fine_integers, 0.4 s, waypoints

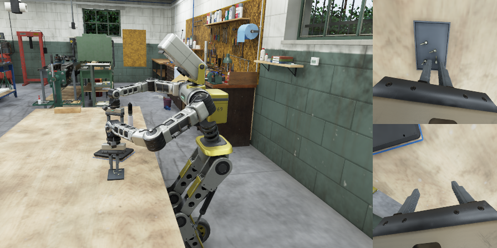R 490 -309 872, -1 -1 -100, 88 -47 0, 80. L 483 141 786, 2 13 -99, 98 -19 -1, 18. Base. Camera 400 1490 1395, -20 -94 -28, -98 20 2
48959,-30926,87233,26930,16068,-150,7995,48326,14136,78625,-23453,-19438,-1501,1787,0,0,0

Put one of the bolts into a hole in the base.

48947,-30924,87261,26929,16064,-152,7995,48378,13996,78344,-24156,-18632,-1673,1787,-8,-4,2
